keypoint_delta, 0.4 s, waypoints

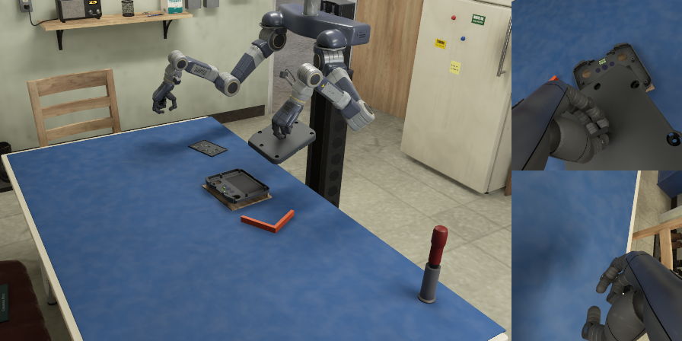R -366 841 2191, 23 96 17, -94 26 -20, 9, tips 18 30 106, 18 64 108, 7 43 74, -10 40 66, -21 39 59. L 112 753 1775, 6 93 36, 75 -28 59, 3, tips 15 -37 124, 24 -55 125, 5 -55 125, -10 -43 56, -22 -42 51. Base. Camera 1728, 1 45 89, 100 -2 0

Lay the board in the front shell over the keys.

R500500500504499501496501499t500500500i500500500m500500500r500500500l499500500 L463518495468511480488507475t501485495i498508497m500508496r500500500l500500500 B500500500
